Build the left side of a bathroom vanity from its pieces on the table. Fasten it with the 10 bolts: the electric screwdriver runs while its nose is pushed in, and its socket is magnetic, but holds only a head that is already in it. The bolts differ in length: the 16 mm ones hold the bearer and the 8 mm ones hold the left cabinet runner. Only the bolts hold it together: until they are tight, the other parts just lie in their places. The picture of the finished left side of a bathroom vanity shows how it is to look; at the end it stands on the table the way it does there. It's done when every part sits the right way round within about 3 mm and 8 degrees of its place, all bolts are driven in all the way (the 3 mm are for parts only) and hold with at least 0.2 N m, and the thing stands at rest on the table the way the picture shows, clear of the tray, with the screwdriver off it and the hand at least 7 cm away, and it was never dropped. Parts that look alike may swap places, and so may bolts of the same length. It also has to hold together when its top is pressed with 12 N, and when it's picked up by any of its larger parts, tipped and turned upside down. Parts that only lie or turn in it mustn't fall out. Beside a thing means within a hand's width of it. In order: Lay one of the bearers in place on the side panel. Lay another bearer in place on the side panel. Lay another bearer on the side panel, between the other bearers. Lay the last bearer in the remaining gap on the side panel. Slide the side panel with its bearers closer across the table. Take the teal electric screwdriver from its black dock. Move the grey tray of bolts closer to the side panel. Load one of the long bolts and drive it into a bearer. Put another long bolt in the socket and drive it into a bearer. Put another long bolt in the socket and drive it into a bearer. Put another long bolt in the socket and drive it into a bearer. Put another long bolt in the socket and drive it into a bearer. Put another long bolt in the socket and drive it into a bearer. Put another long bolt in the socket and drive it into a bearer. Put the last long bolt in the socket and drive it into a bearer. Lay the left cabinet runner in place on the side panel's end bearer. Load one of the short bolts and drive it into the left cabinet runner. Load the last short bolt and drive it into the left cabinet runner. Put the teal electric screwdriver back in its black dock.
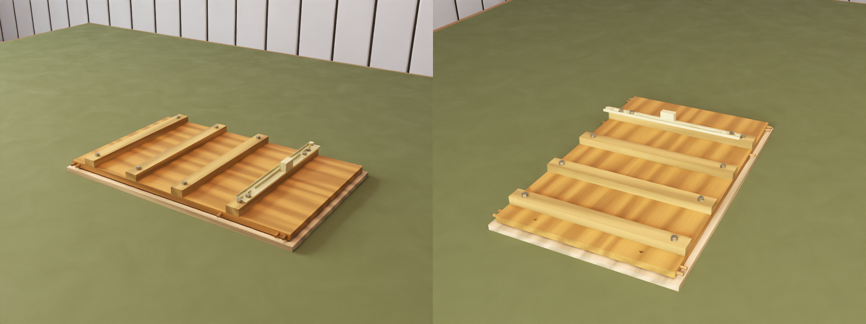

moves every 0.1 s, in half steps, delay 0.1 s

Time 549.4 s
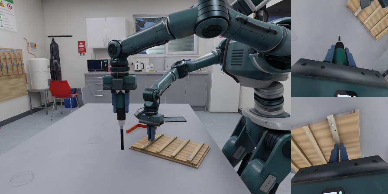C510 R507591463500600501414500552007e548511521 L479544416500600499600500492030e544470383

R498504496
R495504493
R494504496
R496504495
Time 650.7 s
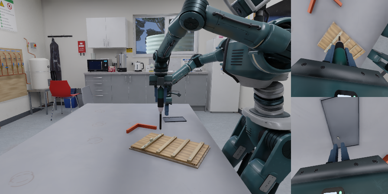C510 R536591568500600500513500401011e595499597 L519549481500600500600500493030e541461416

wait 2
R502504499 L500502500
R504512500501502502500 L497508503
R507520501500504500500 L496516506
R507524501500504500500 L495522509
R503522501 L496520506
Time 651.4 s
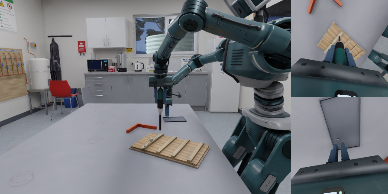C510 R537594569499600500511500401011e594500597 L518551482500600500600500493030e541463418

R503516501 L500512504
R500510500 L501506502
R500506500 L501504502
R500504500500500500489 L500504500
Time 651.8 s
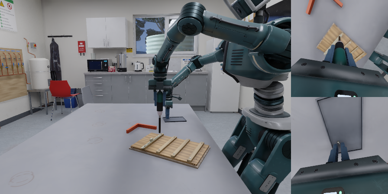C510 R537597569499600500511500401011e594501596 L518554482500600500600500493030e540465419

hold
L499500498
L497500499
L498500501
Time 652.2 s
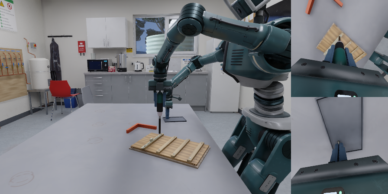C510 R537598569499600500511500401002e594501596 L518555482500600500600500493030e540465419

L503498503
L504498500
L501498497
hold
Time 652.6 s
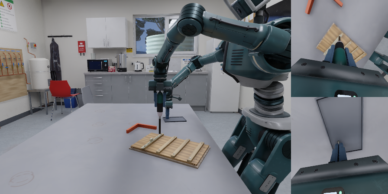C510 R537598569499600500511500401002e594501596 L518555482500600500600500493030e540465419

L497500503
hold
L503498501
L504498498
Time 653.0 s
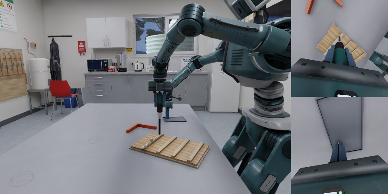C510 R537598569499600500511500401002e594501596 L518555483500600500600500493030e540465419

L498498496
hold
L499500503
L502500504
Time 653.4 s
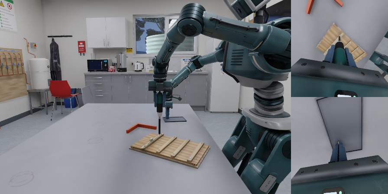C510 R537598569499600500511500401002e594501596 L518555482500600500600500493030e540465419

L503500501
L501500497
L499500498
hold
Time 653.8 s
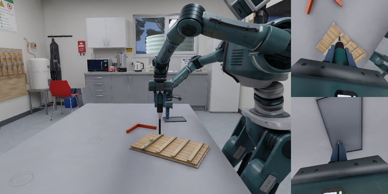C510 R537598569499600500511500401002e594501596 L518556482500600500600500493030e540465419

hold
hold
hold
hold
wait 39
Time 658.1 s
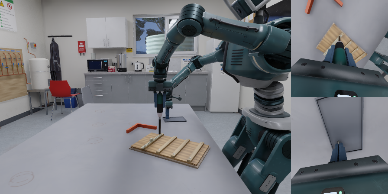C510 R537598569499600500511500401002e594501596 L518556482500600500600500493030e540465419

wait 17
R500500500500500500515
R500500500500500500508 L501502502
L502506504
L501508502
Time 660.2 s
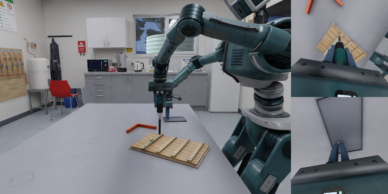C510 R537598569499600500511500401009e594501596 L518556482500600500600500493030e540466419

L500510500
R500500500 L499512498
L499514498
R500498500 L499514498
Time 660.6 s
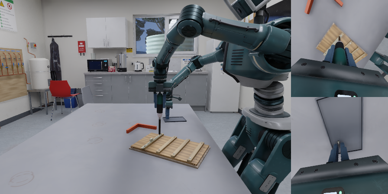C510 R537598569499600500511500401009e594501596 L518557483500600500600500493030e540466419

R500496500 L500514500
R503496501
R503500501
L502514499
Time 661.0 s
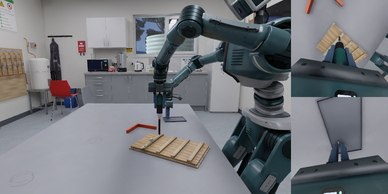C510 R538597569499600500510500401009e594501597 L518557483500600500600500493030e540466420

R498504501
R498504501500500500491
hold
hold
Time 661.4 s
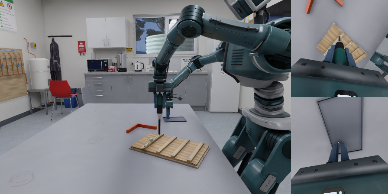C510 R538597569499600500510500401004e594501596 L518557482500600500600500493030e540466419

hold
hold
hold
L502516499
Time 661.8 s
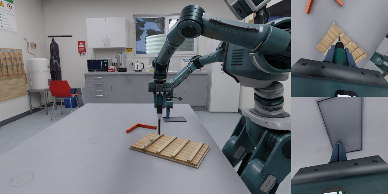C510 R538597569499600500511500401002e594501596 L518557482500600500600500493030e540466419

hold
hold
hold
hold
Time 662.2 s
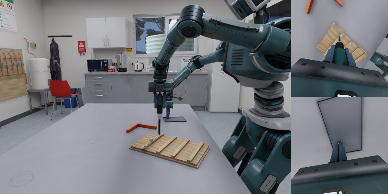C510 R538597569499600500510500401002e594501597 L518557482500600500600500493030e540466419

hold
hold
L503518501
hold
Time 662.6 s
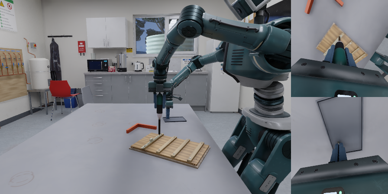C510 R538597569499600500510500401002e594501597 L518557482500600500600500493030e540466419

L502518499
hold
L502520499
L502520499
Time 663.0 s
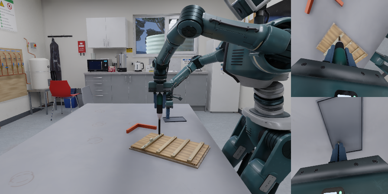C510 R538597569499600500510500401002e594501597 L518557482500600500600500493030e540466420

hold
hold
hold
hold
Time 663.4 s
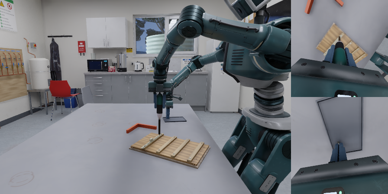C510 R538597569499600500510500401002e594501597 L518557482500600500600500493030e540466419

hold
hold
hold
hold
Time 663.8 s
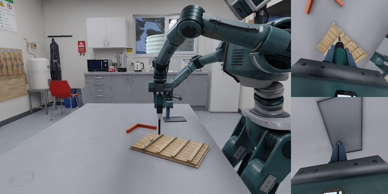C510 R538597569499600500511500401002e594501597 L518557482500600500600500493030e540466419

hold
hold
hold
hold
